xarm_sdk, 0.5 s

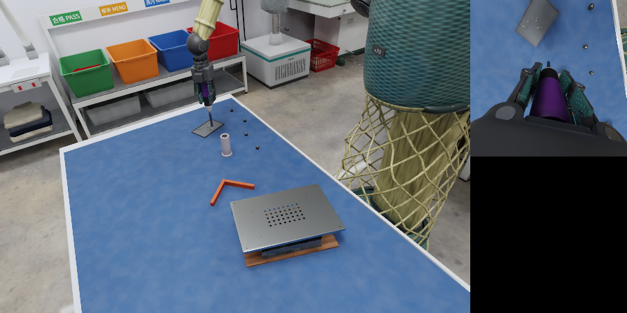R 739 -354 237, -1 -1 -100, -80 61 0, 34. Base. Camera 971 819 831, -21 -76 -61, -94 33 -9
arm.set_servo_cartesian([738.9, -353.9, 237.0, 179.8, -0.6, -127.3])
arm.set_gripper_position(261)
base.move(0.0, 0.0, 0.0)

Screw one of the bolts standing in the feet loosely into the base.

arm.set_servo_cartesian([788.9, -244.3, 263.7, 179.7, -0.1, -94.6])
arm.set_gripper_position(187)
